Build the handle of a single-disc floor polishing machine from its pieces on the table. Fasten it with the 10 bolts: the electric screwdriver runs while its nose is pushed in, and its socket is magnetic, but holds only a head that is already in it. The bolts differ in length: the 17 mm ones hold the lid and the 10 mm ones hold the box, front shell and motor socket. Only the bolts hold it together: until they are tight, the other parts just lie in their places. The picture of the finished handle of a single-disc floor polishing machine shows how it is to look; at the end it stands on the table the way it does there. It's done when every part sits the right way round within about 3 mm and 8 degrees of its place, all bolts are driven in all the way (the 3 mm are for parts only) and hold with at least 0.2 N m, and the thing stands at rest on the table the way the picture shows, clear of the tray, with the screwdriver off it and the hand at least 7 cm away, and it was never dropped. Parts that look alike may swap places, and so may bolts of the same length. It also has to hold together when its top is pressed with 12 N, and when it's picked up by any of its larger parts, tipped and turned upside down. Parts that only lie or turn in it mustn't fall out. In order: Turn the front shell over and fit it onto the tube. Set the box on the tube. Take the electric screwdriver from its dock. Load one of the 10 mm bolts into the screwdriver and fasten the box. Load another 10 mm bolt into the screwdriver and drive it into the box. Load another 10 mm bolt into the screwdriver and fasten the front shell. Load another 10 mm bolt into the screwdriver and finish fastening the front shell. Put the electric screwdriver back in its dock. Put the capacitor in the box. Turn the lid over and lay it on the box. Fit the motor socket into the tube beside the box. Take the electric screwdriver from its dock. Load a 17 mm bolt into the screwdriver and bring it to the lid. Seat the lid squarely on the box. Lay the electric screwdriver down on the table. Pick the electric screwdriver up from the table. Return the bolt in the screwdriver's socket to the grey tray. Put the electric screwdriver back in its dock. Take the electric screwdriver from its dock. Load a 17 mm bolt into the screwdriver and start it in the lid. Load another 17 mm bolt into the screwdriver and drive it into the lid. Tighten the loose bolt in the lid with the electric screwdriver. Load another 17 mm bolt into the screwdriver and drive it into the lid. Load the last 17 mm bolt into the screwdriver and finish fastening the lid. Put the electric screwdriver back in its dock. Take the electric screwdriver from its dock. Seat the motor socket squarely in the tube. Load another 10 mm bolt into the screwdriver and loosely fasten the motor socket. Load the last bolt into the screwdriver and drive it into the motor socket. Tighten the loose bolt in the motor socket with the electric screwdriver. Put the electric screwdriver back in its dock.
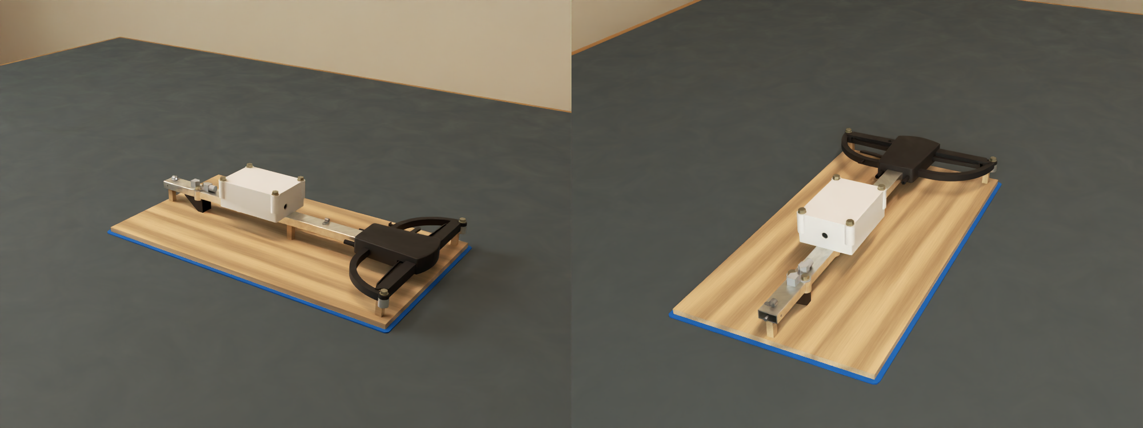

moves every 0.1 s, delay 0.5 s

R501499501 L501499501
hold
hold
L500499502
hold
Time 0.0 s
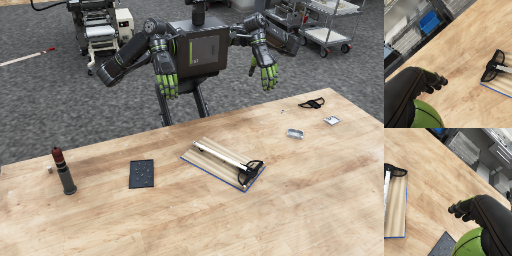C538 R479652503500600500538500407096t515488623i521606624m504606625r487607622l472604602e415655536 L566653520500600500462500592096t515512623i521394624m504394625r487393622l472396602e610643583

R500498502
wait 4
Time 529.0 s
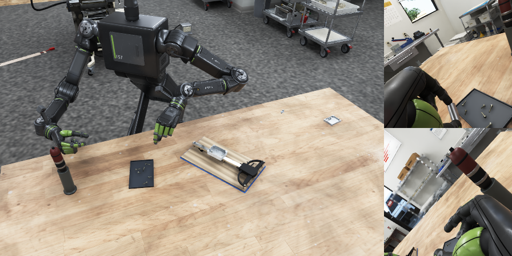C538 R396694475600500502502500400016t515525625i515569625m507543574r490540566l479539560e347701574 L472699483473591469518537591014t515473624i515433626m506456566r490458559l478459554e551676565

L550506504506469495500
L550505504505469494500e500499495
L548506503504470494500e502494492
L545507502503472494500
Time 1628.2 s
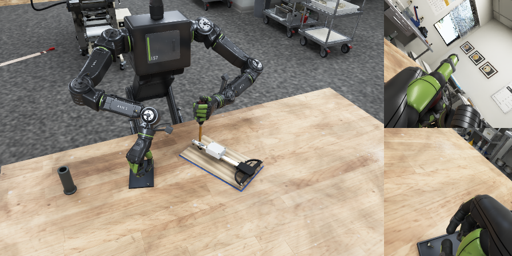C538 R456716451513597482442493419001t518535607i518559608m506542572r490540566l479539560e393659508 L495668497403487480478511597000t568406579i522460577m505467569r489468567l471454576e574679595

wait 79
R500500501500502500500e504497498
R500502501501508499500
R501504500501517498500t500498500i500502500
R503507499502528496500
R504510499503535495500
R504512499504538494500
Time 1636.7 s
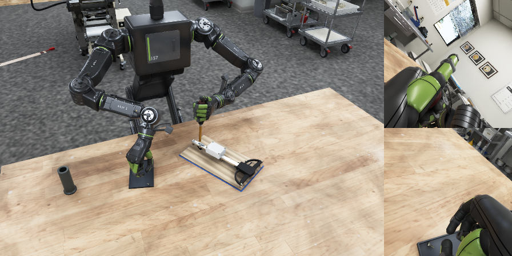C538 R456716451513598482442493419001t518535607i518559608m506543574r490540566l479539560e393658508 L495668497403487480478511597000t568406579i522460577m505467569r489468567l471454576e574679595

R503513499503535495500e542508503
R502515500502527497500
R501515501501517498500
R500516502
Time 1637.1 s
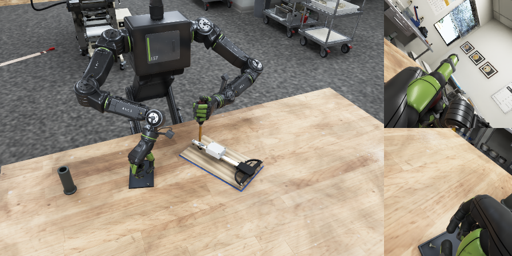C538 R457720450512597481416500446004t518533606i518561608m506543574r490540566l479539560e405662507 L495668497403487480478511597000t568406579i522460577m505467569r489468567l471454576e574679595

R500511501
R499506501500500500500
R499503501
hold
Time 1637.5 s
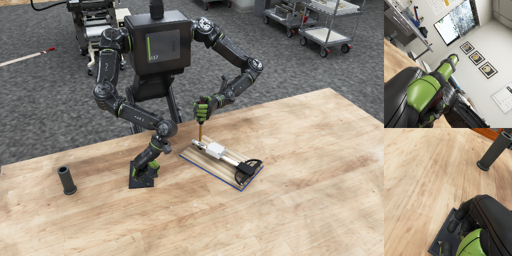C538 R458725450509598480402506482004t518533607i518561608m506543574r490540566l479539560e419666509 L495667497403486480478511597000t568406579i522460577m505467569r489468567l471454576e574679595

hold
hold
Rt500499501
hold
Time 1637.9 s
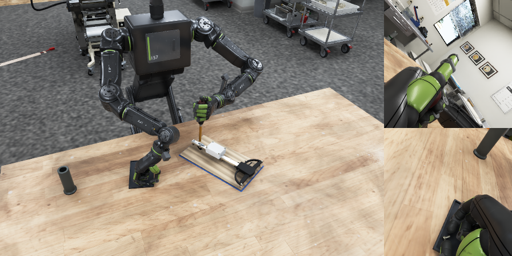C538 R458729450509598480401506486004t518533606i518561608m506543574r490540566l479539560e420667509 L495667497403487480478511597000t568406579i522460577m505467569r489468567l471454576e574679595

Rt500501500i500499500
R499503501t500504499i500497499m500500498r500501499l500500498
Rt501506498i501494498m500500497r500500497
Rm500500497l501500497
Rt500503499m500500497r500500497
Rt500502499m500500497r500500497l501501497
R500501502t500502500i500498500m500500497r500500497
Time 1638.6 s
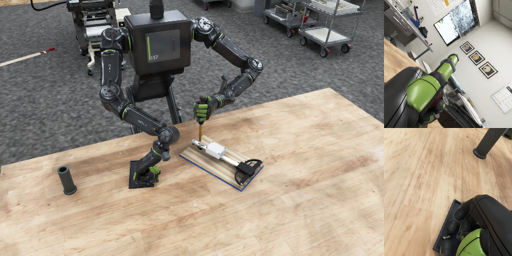C538 R458730450509598480401506486002t518535606i518560607m506543574r490540565l479539559e420667509 L495668497403487480478511597000t568406579i522460577m505467569r489468567l471454576e574679595

Rt500502500m500500497r500500497l500500498
R500502502t500503500i500497500m500500497r500500497l500500498
Rt500503499i500497500m500500497l500500498
Rt500503499m500500497r499501498l500501498
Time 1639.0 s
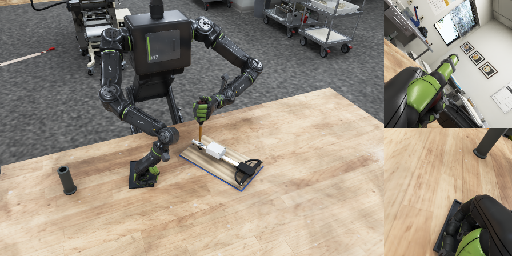C538 R458730450509598480401506486000t518540604i519555605m506543569r490540562l479539556e420668509 L495668497403487480478511597000t568406579i522460577m505467569r489468567l471454576e574679595

Rt500504498i501496499m500501498
Rl500501499
R500501502m500501499r500501499l500501499
R500499501
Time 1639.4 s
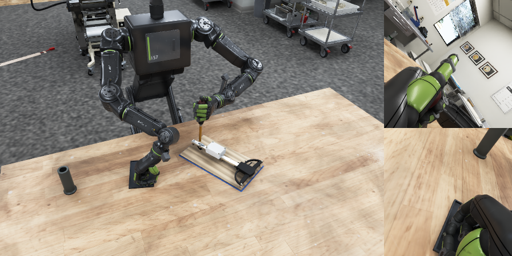C538 R458730450509598480401506486000t518541605i519554606m506544565r491540558l479540553e420668509 L495668497403487480478511597000t568406579i522460577m505467569r489468567l471454576e574679595

R500497501r500502499
R500494501
R499491501
R499489501t500505498i500496498
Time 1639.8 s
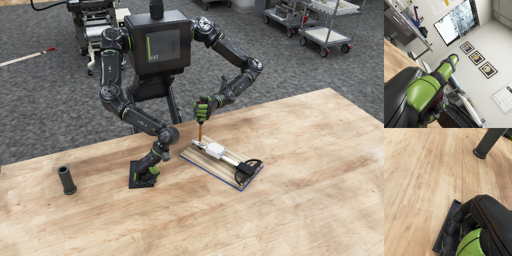C538 R458730450509598480401506486000t518541605i520554606m506545563r490541557l479541551e420668509 L495668497403487480478511597000t568406579i522460577m505467569r489468567l471454576e574679595

hold
hold
hold
R500498501
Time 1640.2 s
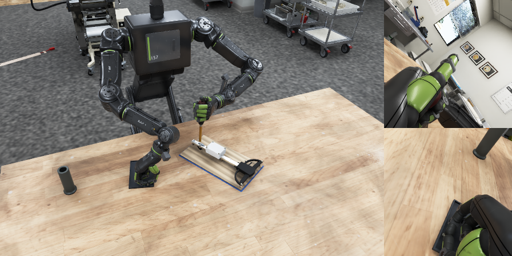C538 R458728450509598480401506486000t518541605i520554607m506545563r490543556l478541551e419667509 L495668497403486480478511597000t568406579i522460577m505467569r489468567l471454576e574679595

hold
hold
hold
R499499501
hold
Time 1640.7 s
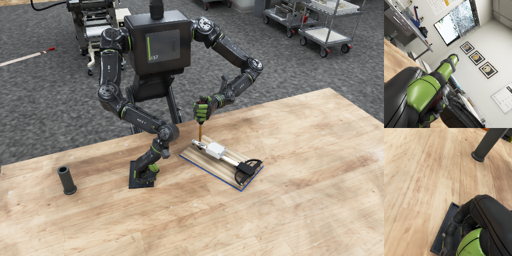C538 R458727450509598481401506486000t518541605i519554607m506545563r490543556l478541551e419666509 L495668497403487480478511597000t568406579i522460577m505467569r489468567l471454576e574679595

Rt501504498
hold
hold
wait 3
R500496501 L499497501
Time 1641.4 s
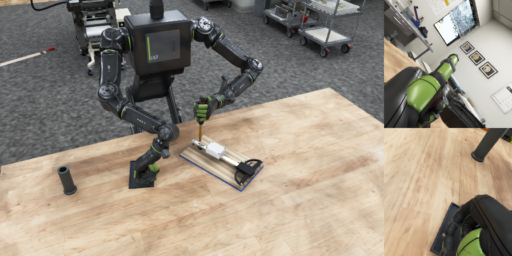C538 R458727450509598480401506486000t518541605i519554607m506545563r490543556l478541551e419666509 L495668497403487480478511597000t568406579i522460577m505467569r489468567l471454576e574679595

R500491501500499499500 L499493500500500500500
R501485502499497498500 L499490496501499503500
R503479503499492496500 L497490489503497507500
R504474505497485494500e472489495 L495493482505496511500
R504472509495478492500 L494497477506495514500
R503474510493474491500 L493501473507494517500
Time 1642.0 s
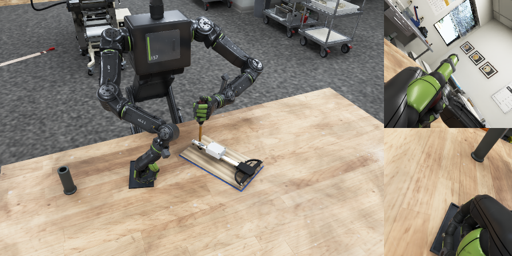C538 R458724450510598481401507485000t518541605i519554607m506545563r490543556l478541551e418666509 L495666497403486480478511597000t568406579i522460577m505467569r489468567l471454576e574678595

R502476509490473492500 L492502471507494518500
R499481508486473493500 L492503470507495519500
R495488508483475494500e454497511 L493503470507495520500
R490495508480476497500 L493503470507495520500
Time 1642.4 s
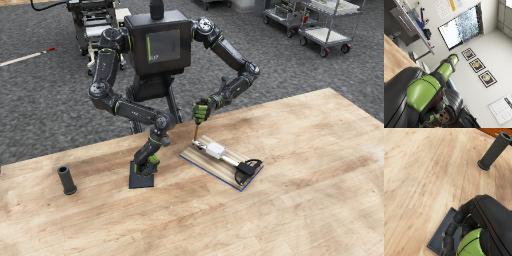C538 R461714453524595479409514460000t518541605i519554607m506545563r490543556l478541551e406662507 L494664488409470473472499596000t568406579i522460577m505467569r489468567l471454576e567686591

R486503509478478500500 L493502470506496520500r500499496
R483507511477480502500 L493501470505497520500
R481507513476481504500 L493502470505497520500
R482502515475483506500 L492501471505497520500
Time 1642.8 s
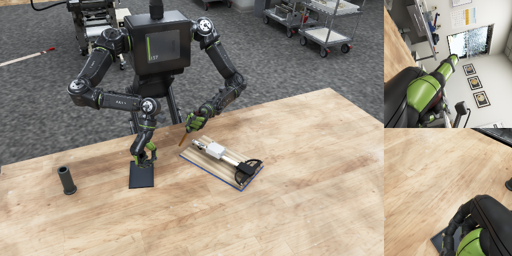C538 R461707455540588473430511430000t518541605i519554607m506545563r490543556l478541551e387660510 L492665476420451464468483593000t568406579i522460577m505467569r489468567l471454576e550697584

R484495517475485507500 L492500472504498520500
R490489516477487507500t501505498i501495498 L494499476503499517500e476487478
R497485513482491507500e489497508 L497499484502499512500
R503485508488495505500i501495497 L499499491502499507500
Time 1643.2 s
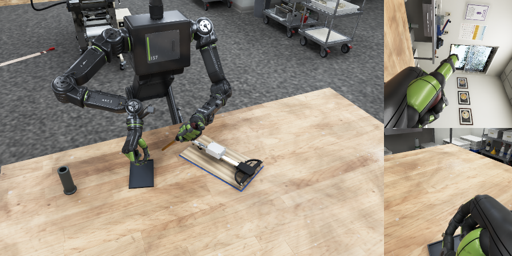C538 R454709459548578459455482412000t518541605i519554607m506545563r490543556l478541551e369662518 L489666462439434456471467590000t568406579i522460577m505467569r489468567l471454576e533700576

R506489502t501505497
R506495500499499500500 L501498500501499501500
hold
R501497501
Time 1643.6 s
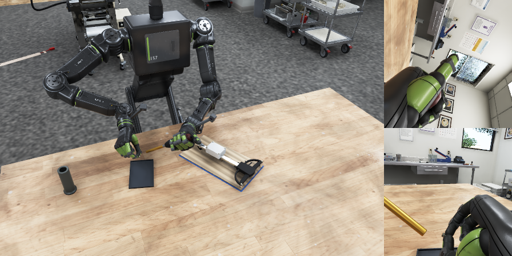C538 R449706464549568445475451417000t518541606i519554607m506545563r490543556l478541551e361663525 L487666451458423452479457588000t568406579i522460577m505467569r489468567l471454576e522695568

hold
hold
hold
hold
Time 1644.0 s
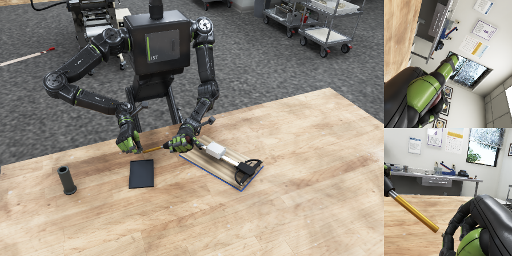C538 R451703465550566443478447418000t518541606i519554607m506545563r490543556l478541551e361662524 L488666450460422451479456587000t568406579i522460577m505467569r489468567l471454576e520695567

hold
hold
L501498501500500501500
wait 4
L500498502
hold
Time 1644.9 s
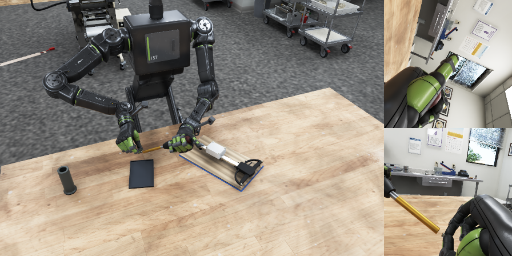C538 R451703465550566443478447418000t518541606i519554607m506545563r490543556l478541551e361662524 L488666450461422451480456587000t568406579i522460577m505467569r489468567l471454576e520695567

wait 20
R502498501
R505497500
R506497500
R504497500499500500500
hold
R501497501
R501497500
R501497499
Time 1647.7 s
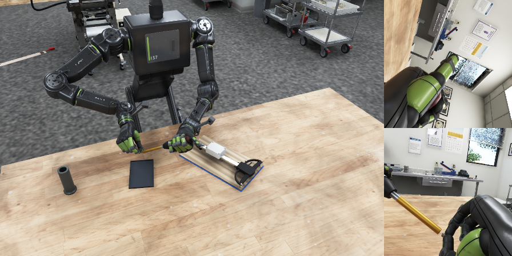C538 R452702464550566443478447418000t518541606i519554607m506545563r490543556l478541551e362662524 L487666450461422451480456587000t568406579i522460577m505467569r489468567l471454576e520695567

R501497499 Lm500499495
R500497499
hold
R500498500
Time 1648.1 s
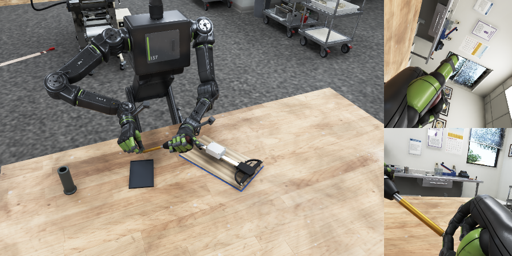C538 R452702464550565443478446419000t518541606i519554607m506545563r490543556l478541551e362663524 L488666450461422451480456587000t568406579i522460577m505467569r489468567l471454576e520695567

hold
hold
hold
hold
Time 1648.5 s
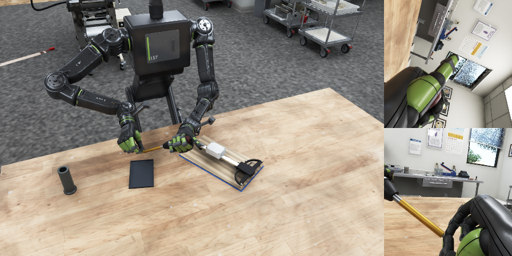C538 R452702463550565443478446419000t518541606i519554607m506545563r490543556l478541551e362662524 L488666450461422451480456587000t568406579i522460577m505467569r489468567l471454576e520695567

hold
R500499501504498499500
R500499501511496497500
R500498500517494496500
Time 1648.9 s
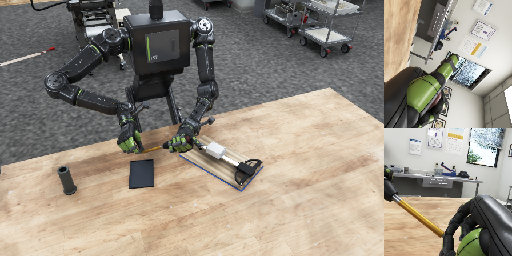C538 R452702463550565443478446419000t518541606i519554607m506545563r490543556l478541551e362662524 L488666450461422451479456587000t568406579i522460577m505467569r489468567l471454576e520695567

R501498500518493496500
R501499501518494495500
R500499501518494495500
R501498501514495497500
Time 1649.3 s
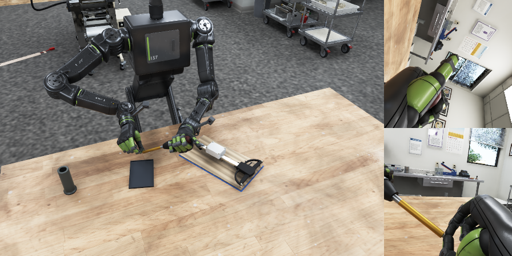C538 R452702463553568449479453414000t518541606i519554607m506545563r490543556l478541551e361661524 L487666450461422451479456587000t568406579i522460577m505467569r489468567l471454576e520695567

R501497501507497499500 L501498501501501500500
hold
hold
L500498502
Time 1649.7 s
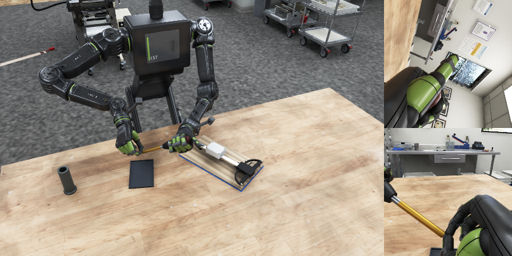C538 R453702464561575474485479403000t518541606i519554607m506545563r490543556l478541551e357654525 L487666450461422451479456587000t568406579i522460577m505467569r489468567l471454576e520695567

R500499501498502500500i501496498
R501499502494508502500t501504498e506505495
R502499504489513503500 Le505498497
R502498504486515503500
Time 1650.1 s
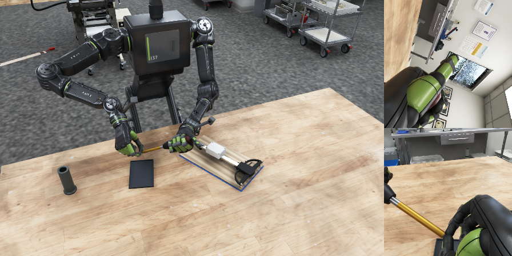C538 R453702464563575481488485402000t518541606i519554607m506545563r490543556l478541551e357653525 L488666450461422451480455587000t568406579i522460577m505467569r489468567l471454576e520695567

R503498503485515502500
R502499503486514502500i500497498 Lr500499496
R501500503488512502500
R500500503493507501500
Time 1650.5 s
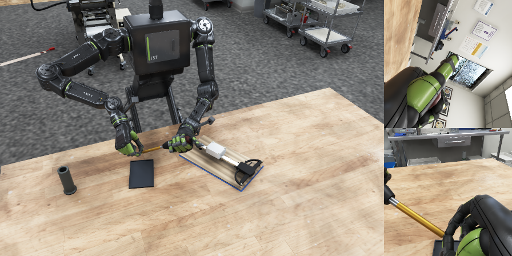C538 R453702464558575468478477405000t518541606i519553607m506545563r490543556l478541551e359655524 L487666450461422451480455587000t568406579i522460577m505467569r489468567l471454576e521695567

R499501502
R497501502
R496501502
Li500501496
